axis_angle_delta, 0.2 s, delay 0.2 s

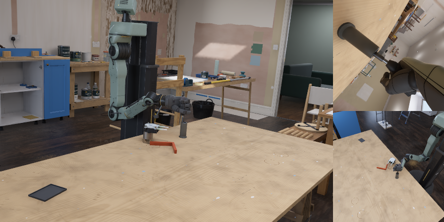R 68 566 185, 35 94 1, -94 35 0, 0, tips 44 74 124, 27 46 79, 7 45 80, -13 43 73. Base. Camera 1709 1707 615, -76 -61 -22, -63 77 7

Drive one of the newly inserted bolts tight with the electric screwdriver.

position: 0.0 0.0 5.0; rotation: -0.76 -0.12 0.64 0.6; thumb: -0.1 0.3 -0.2; index: 0.1 0.8 -1.0; middle: 0.0 0.9 -0.6; ring: 0.0 0.9 -0.7
base: 0.0 0.0 0.0
